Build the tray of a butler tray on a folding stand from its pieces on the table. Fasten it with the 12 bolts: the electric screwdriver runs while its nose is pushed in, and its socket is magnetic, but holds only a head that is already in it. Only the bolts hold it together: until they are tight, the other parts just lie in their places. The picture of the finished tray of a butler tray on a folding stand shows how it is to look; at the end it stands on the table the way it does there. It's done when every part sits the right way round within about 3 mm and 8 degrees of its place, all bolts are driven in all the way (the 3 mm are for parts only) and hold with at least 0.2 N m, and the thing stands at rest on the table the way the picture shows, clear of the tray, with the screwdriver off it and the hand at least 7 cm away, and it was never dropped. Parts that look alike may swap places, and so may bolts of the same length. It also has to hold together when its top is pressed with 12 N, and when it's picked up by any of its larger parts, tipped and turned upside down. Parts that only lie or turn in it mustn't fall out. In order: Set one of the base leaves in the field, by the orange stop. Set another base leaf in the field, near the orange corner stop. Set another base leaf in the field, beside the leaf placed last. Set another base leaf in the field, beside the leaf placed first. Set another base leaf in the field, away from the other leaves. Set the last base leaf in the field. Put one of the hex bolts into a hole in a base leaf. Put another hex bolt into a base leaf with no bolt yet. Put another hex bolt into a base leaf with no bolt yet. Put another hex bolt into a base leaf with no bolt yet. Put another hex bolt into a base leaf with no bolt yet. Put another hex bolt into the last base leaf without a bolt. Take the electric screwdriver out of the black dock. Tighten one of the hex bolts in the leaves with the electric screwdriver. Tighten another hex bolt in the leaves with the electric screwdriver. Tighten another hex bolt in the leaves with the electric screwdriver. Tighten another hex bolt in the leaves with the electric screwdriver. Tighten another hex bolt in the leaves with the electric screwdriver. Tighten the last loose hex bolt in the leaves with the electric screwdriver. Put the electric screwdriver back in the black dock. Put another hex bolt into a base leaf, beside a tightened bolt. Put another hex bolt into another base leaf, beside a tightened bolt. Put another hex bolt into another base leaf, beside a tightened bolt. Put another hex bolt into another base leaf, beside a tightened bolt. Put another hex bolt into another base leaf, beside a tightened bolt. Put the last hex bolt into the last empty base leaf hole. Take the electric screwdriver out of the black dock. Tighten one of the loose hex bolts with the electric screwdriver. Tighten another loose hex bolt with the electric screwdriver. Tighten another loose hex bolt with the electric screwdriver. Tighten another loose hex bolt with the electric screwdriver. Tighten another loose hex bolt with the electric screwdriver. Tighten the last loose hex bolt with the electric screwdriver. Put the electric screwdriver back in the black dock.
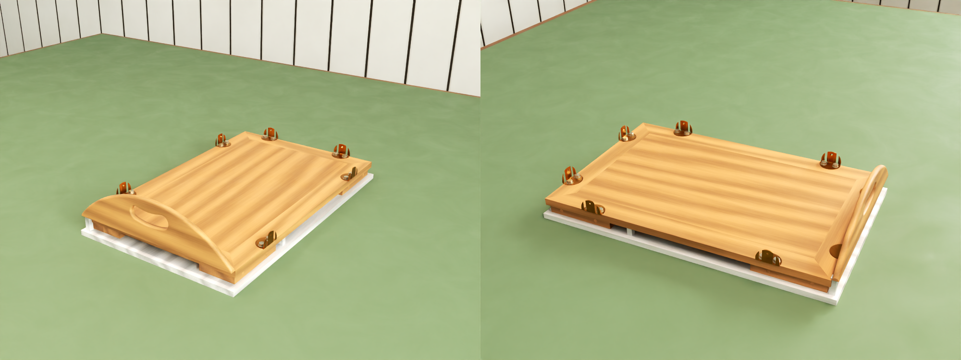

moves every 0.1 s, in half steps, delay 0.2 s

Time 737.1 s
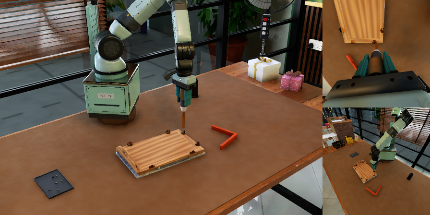C527 R521679608499600500436499577038e506564666

R508508499
R506510499
R504512498
R501512498
